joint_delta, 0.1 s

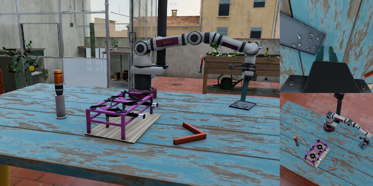R joints -83 73 35 -39 92 -31, 117 544 56, 18 -9 -98, 98 -1 19, 14. Camera 1343 339 364, -94 -25 -24, -26 97 1

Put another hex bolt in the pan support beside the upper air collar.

R483516479542452525500
